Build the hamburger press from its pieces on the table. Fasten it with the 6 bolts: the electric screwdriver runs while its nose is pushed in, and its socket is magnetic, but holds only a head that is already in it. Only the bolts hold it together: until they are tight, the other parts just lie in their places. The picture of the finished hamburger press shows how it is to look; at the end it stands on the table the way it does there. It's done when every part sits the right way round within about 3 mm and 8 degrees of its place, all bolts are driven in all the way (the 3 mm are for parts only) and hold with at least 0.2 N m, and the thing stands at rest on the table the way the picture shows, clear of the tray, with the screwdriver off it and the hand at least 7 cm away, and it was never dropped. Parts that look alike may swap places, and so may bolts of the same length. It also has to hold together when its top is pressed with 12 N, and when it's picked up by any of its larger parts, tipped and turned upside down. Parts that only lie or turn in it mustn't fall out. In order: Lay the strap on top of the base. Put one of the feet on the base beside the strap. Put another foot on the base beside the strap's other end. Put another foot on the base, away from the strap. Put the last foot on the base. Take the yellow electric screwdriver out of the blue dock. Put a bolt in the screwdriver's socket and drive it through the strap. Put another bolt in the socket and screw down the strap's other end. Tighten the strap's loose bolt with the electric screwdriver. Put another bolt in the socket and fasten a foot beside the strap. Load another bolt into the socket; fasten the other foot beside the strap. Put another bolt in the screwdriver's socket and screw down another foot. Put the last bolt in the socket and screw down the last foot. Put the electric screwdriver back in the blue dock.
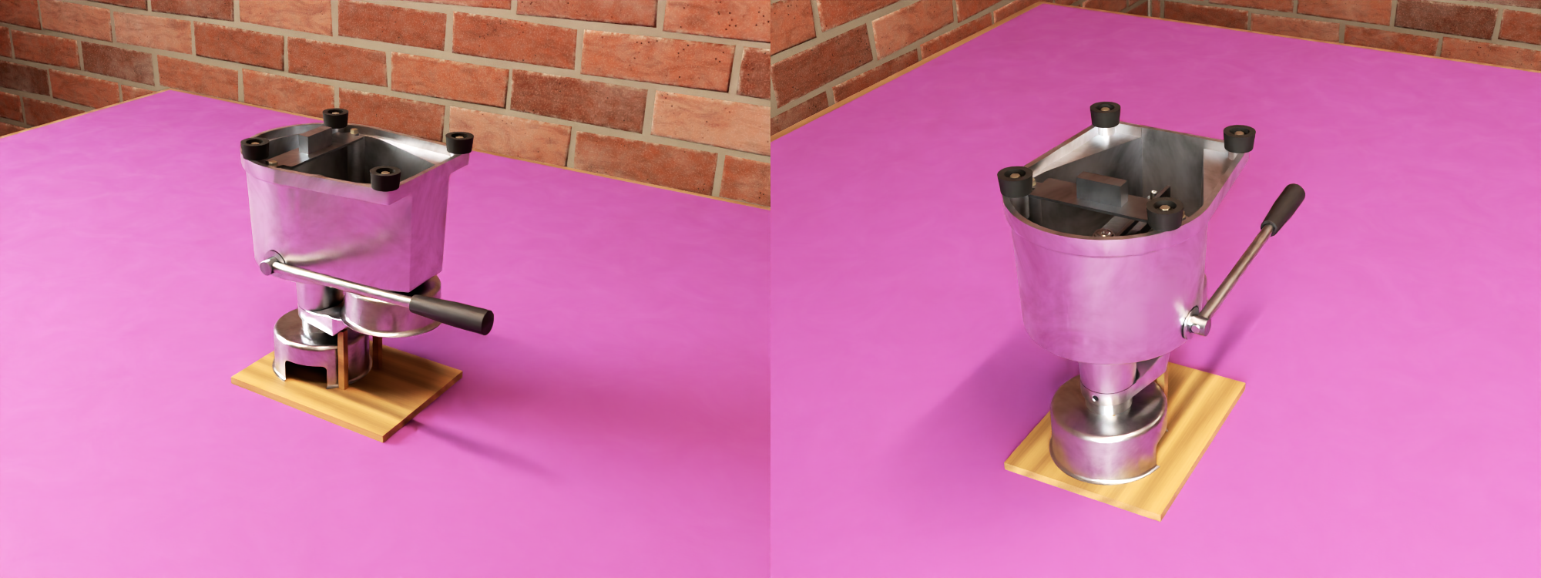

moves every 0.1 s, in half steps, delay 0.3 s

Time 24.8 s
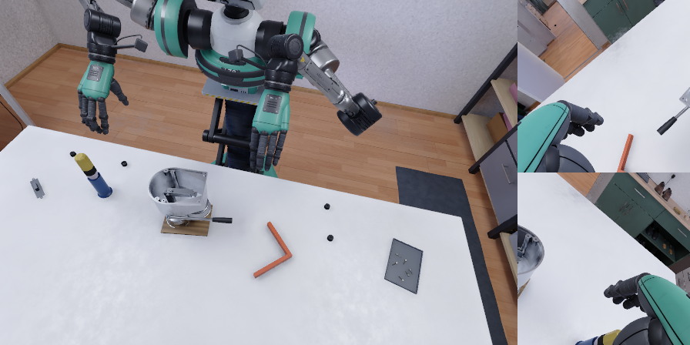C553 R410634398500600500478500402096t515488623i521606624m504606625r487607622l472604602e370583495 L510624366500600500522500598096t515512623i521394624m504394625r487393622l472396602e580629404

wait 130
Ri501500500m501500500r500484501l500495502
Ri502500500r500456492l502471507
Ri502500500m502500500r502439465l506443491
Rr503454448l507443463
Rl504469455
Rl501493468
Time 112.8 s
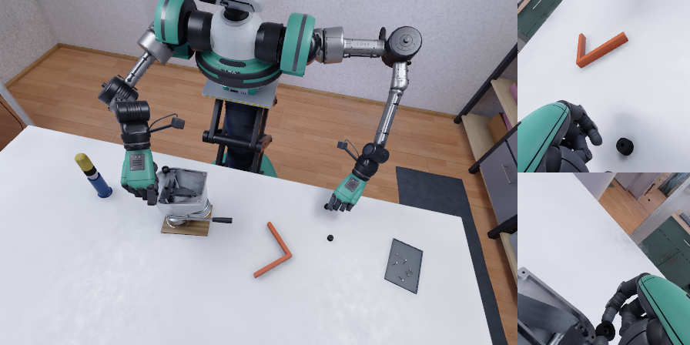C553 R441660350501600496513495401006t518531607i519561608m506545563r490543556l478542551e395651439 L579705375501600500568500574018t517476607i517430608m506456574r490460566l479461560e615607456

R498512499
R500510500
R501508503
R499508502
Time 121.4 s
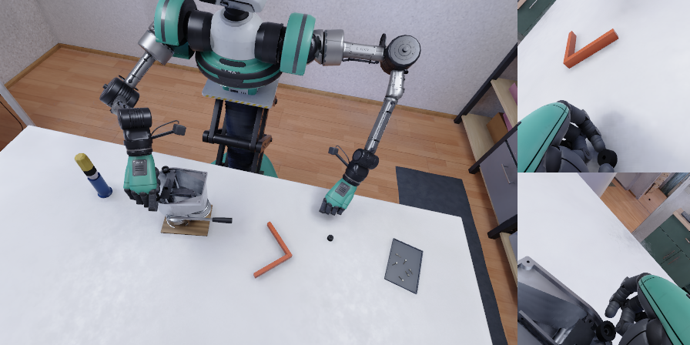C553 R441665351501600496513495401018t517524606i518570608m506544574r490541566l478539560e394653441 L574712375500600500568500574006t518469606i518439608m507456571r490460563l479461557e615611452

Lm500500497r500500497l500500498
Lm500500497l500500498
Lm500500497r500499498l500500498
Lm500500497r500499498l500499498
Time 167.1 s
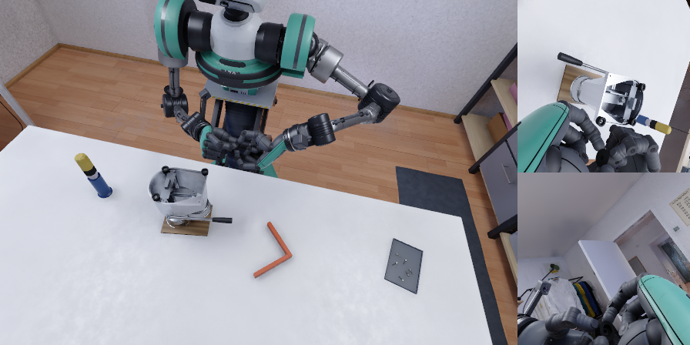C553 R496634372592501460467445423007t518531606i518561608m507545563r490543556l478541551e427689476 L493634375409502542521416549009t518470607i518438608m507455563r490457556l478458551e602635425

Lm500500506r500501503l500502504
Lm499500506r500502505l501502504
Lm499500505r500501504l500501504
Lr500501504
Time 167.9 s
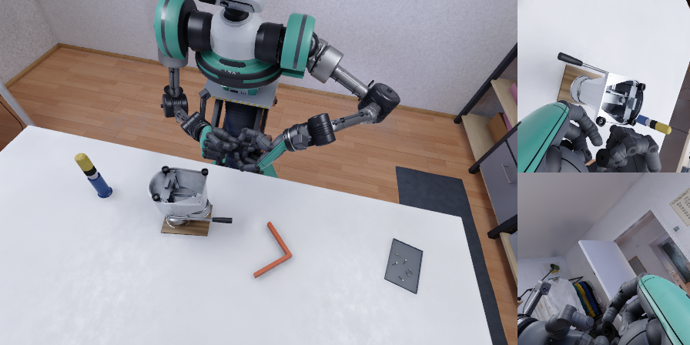C553 R496634373592501460467445423006t518532606i518561608m507545563r490543556l478541551e427689476 L493634375409502542521416549017t517475607i517431608m506456573r490459564l478461558e602635425

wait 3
R495500502 L503500499
R487500506 L510500497
R470500512501500503500 L523500492
R451502515504500506500 L538500485
R447504510508502514500 L556500483
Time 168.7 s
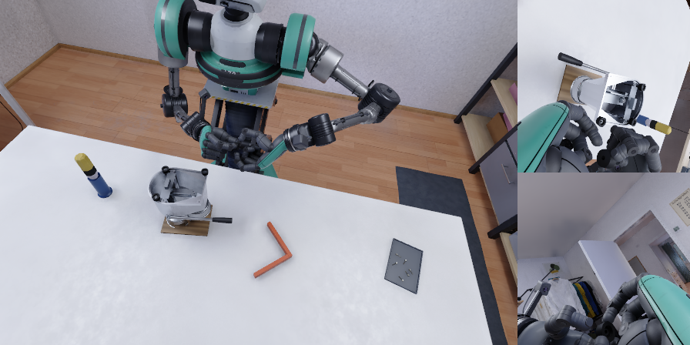C553 R496634373592501460467445423006t518532606i518561608m507545563r490543556l478541551e426689476 L494634375409501542521416549017t517475607i517431608m506456574r490459566l478461560e602635425

R460506498510502525500 L574500486
R475508488513502533500 L589500491
R483510483514502535500t499504498 L596498496
R485512479514502535500 L597498499
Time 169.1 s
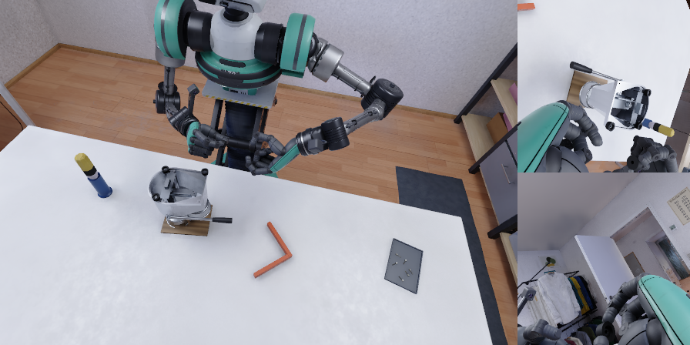C553 R487635375591509459470446422006t518532606i518561608m507545563r490543556l478541551e419688479 L503635372409502541521416549017t517475607i517431608m506456574r490459566l478461560e604633428

R487510478513502537500 L592498499
R487510478513502537500 L582498499
R487510478516502536500 L567496498
R487510478516502536500 L549498500
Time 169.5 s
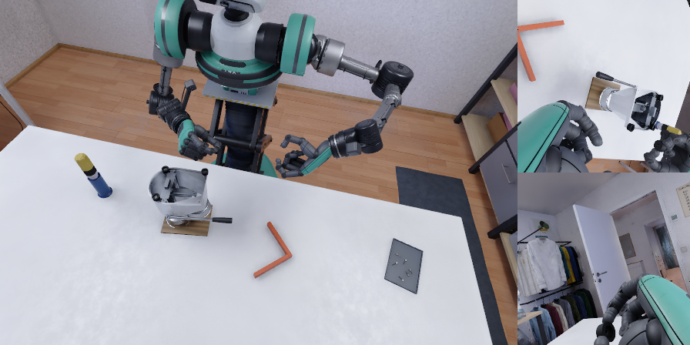C553 R483638372586532460481447417006t517532606i518561608m507545563r490543556l478541551e414685473 L521634371409502541521416550017t517475607i517431608m506456574r490459566l478461560e611624438

R487510478514504535500 L530498499
R488512476513504537500 L515500499
R490512475513502537500
R490512475516502536500
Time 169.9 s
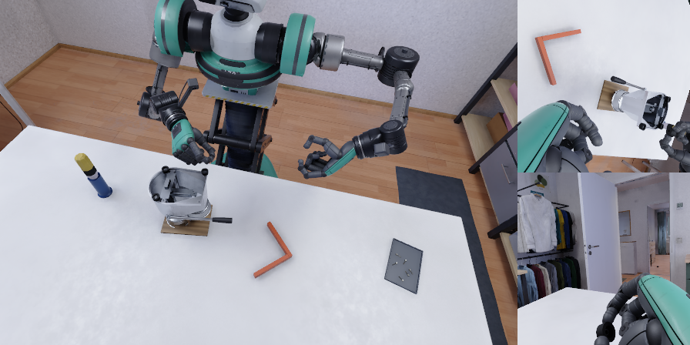C553 R479642367572560464494454411006t517532606i518561608m507545563r490543556l478541551e410680462 L536634370409502541521416550017t517475607i517431608m506456574r490459566l478461560e613615444

R492512476516502536500
R492512476514502535500
R493514478514502535500
R493514478513502537500
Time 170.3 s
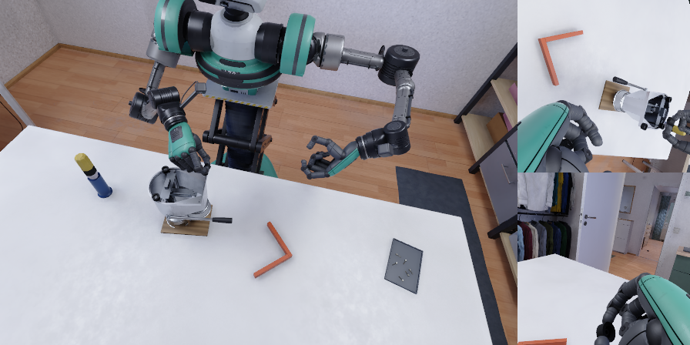C553 R476645362553580471503464407006t517532606i518561608m507545563r490543556l478541551e408672450 L537634370409502541521416550017t517475607i517431608m506456574r490459566l478461560e613614444

R492514476513502537500
R493514474514502535500t501503498
R492516476514502535500
R493514478514502535500e510444459
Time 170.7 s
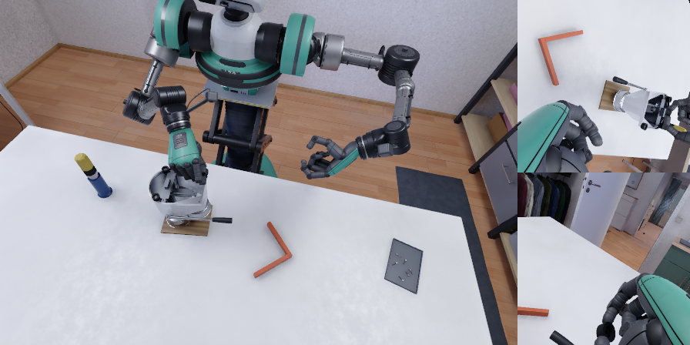C553 R474649357530593479510475404006t517532606i518561608m507545563r490543556l478541551e408663440 L537634370409502542521416550017t517475607i517431608m506456574r490459566l478461560e613614444

R492512477513504537500e502432460
R492516477512504535500
R493524480512502530500
R496530488510500523500
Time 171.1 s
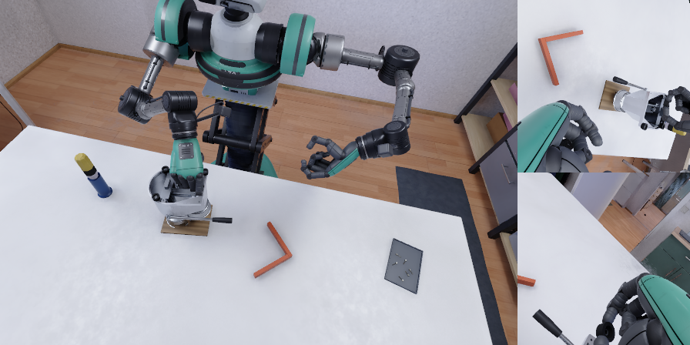C553 R471653352504599490513489401006t518532606i518561608m507545563r490543556l478541551e411653431 L537634370409502542521416550017t517475607i517431608m506456574r490459566l478461560e613614444

R500528496
R500520500i501493496
hold
hold
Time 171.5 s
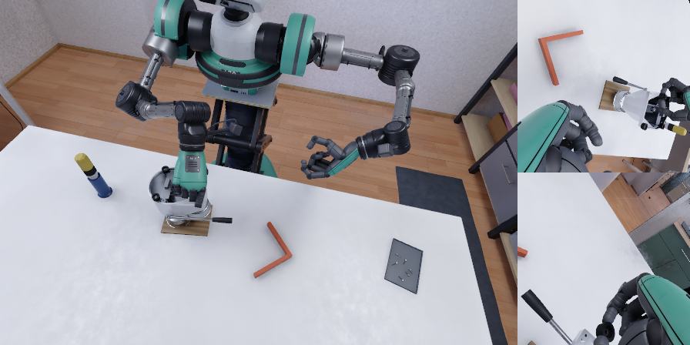C553 R469658349484599498513500401006t518532606i518561608m507545563r490543556l478541551e415645426 L537634370409502542521416550017t517475607i517431608m506456574r490459566l478461560e613614444

R500500500i501493497
Rt499504498
hold
hold
hold
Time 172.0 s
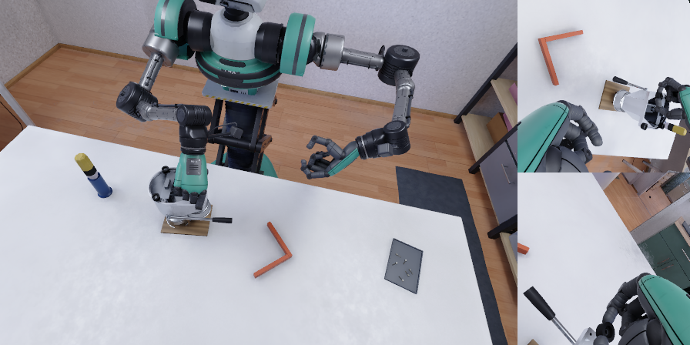C553 R469660349484599497513500401006t518532606i518561607m507545563r490543556l478541551e415646426 L537634370409502542521416550017t517475607i517431608m506456574r490459566l478461560e613614444

hold
hold
hold
hold
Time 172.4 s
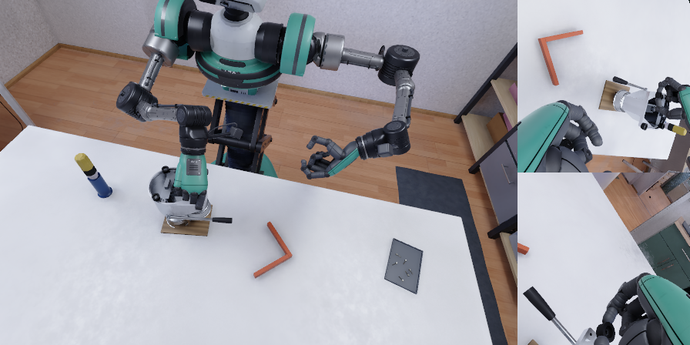C553 R469660349484599497513500401006t517532606i518561607m507545563r490543556l478541551e415646426 L537634370409502542521416550017t517475607i517431608m506456574r490459566l478461560e613614444

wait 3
R500500500
R502504501
R502508501
R501508503
R501508503
R501508503
R502508501
R500508500
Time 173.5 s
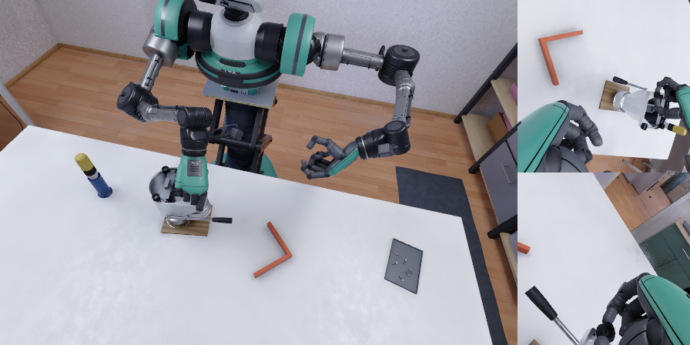C553 R470661349484599498513500401006t517532606i518561607m507545563r490543556l478541551e415646426 L537634370409502542521416550017t517475607i517431608m506456574r490459566l478461560e613614444

R499508502
R499508502
R500506500
hold
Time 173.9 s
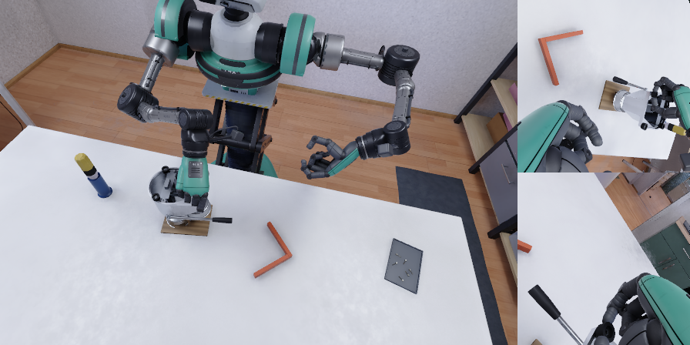C553 R470663349484599497513500401006t517532606i518561607m507545563r490543556l478541551e415647427 L537634370409502542521416550017t517475607i517431608m506456574r490459566l478461560e613614444

hold
hold
hold
hold
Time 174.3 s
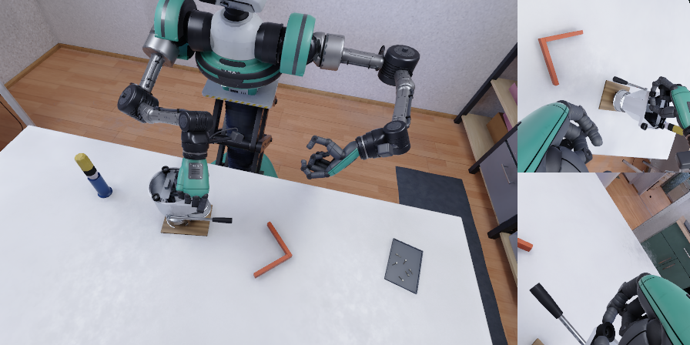C553 R470664349484599497513500401006t517532606i518561607m507545563r490543556l478541551e414648427 L537634370409502542521416550017t517475607i517431608m506456574r490459566l478461560e613614444

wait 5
Rt500502499i501496498
Rt500501500i500499500
Rt500499500i500501500
Rt500498500i500501500
Rt500497500i500502499
Rt500497501i500502500
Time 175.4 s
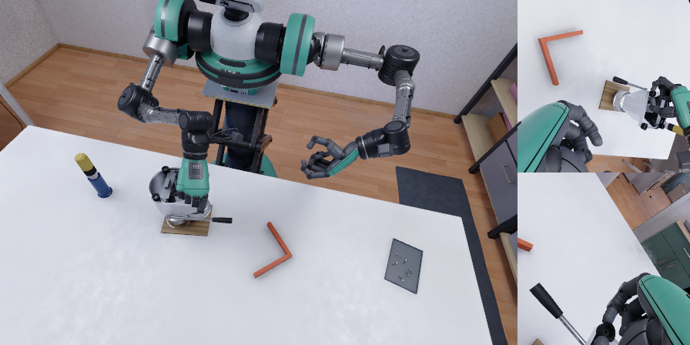C553 R470664349484599497513500401006t517532607i518561608m507545563r490543556l478541551e414648427 L537634370409502542521416550017t517475607i517431608m506456574r490459566l478461560e613614444

Rt500494501i499507500m500499503r500499503l500499502
Rt500496500m500499506r500499505l500499504
Rt500497499m500500506r500499505l500499505
Rm500500506r500499505l500499505
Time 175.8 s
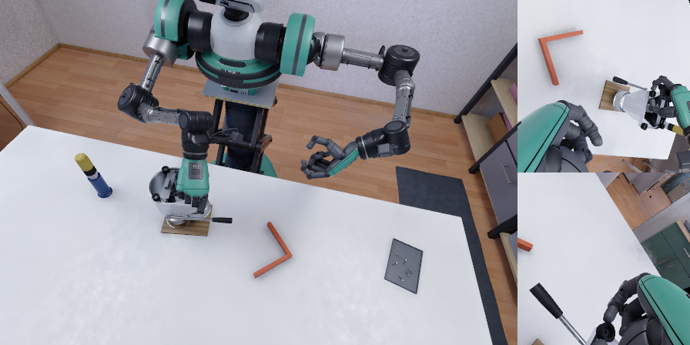C553 R470664349484599497513500401012t517528607i518564608m507545563r490543556l479541551e414648427 L537634370409502542521416550017t517475607i517431608m506456574r490459566l479461560e613614444

Rm500500505r500499504l500499504
Rm500499504r500499504l500499503
hold
hold
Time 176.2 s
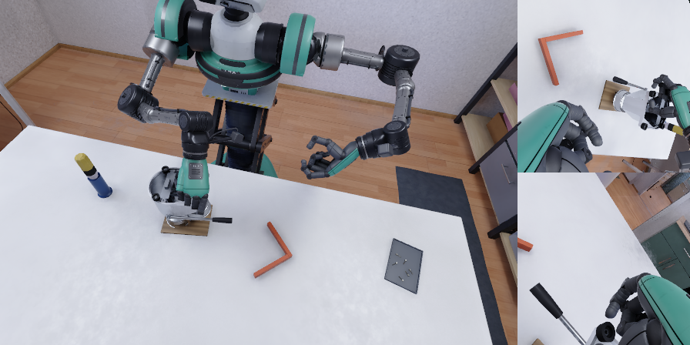C553 R470664349484599497513500401018t517524607i517570608m507544571r490541563l478540557e414648427 L537634370409502542521416550017t517475607i517431608m506456574r490459566l479461560e613614444

hold
hold
Rm499501501
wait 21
R499492502
R499484502
R501470503
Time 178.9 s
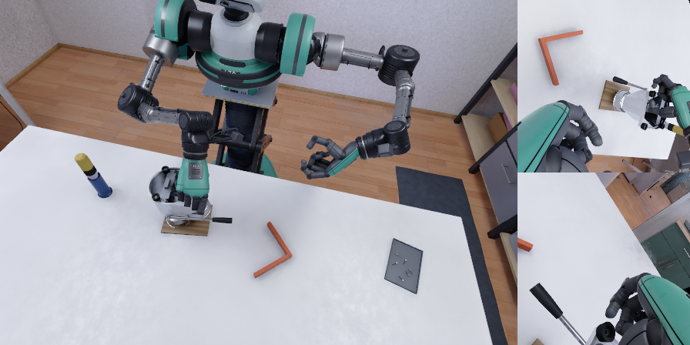C553 R470664349484599497513500401018t517524606i517570608m506544574r490541566l478539559e414648427 L537634370409502542521416550017t517475607i517431608m506456574r490459566l479461560e613614444

R502462501
R502464501
R500474500
R500486500
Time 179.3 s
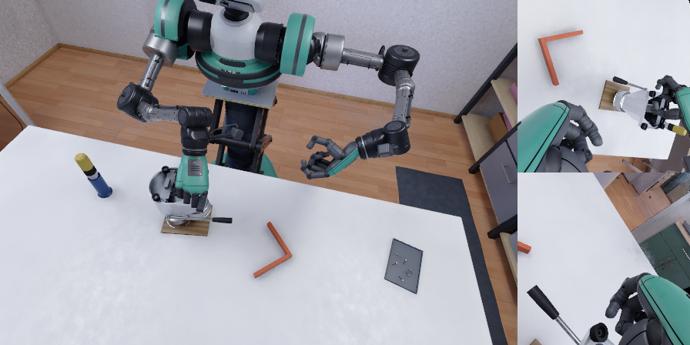C553 R470661350484599497513499401018t517524606i517570608m506544574r490541566l478539559e415647426 L537634370409502542521416550017t517475607i517431608m506456574r490459566l479461560e613614444

hold
hold
hold
hold
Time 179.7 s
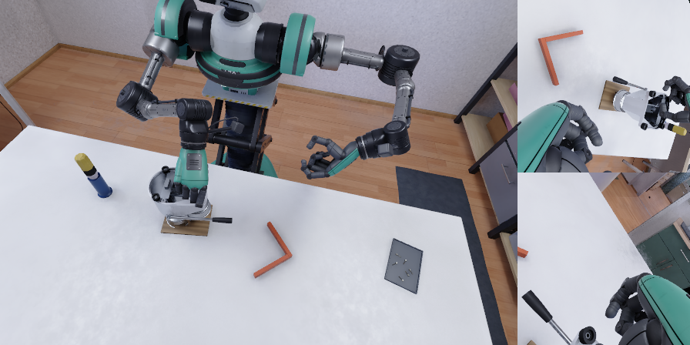C553 R470656349484599498513500401018t517524606i517570608m506544574r490541566l478539559e415644425 L537634370409502542521416550017t517475607i517431608m506456574r490459566l479461560e613614444

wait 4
B500503500
B500510500
B500520500
B500530500
B500538500
B500545500
